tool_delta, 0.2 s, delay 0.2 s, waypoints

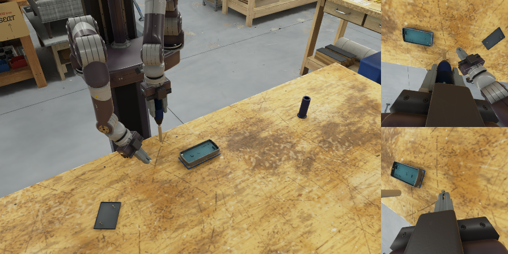R -178 907 870, 55 84 -2, -43 27 -86, 3. L -121 700 917, 1 100 0, -84 1 -54, 37. Base. Camera 1767, 0 65 76, 100 0 0

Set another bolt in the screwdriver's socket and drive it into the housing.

R496484493513511490497 L497530489498499501490 B500499500
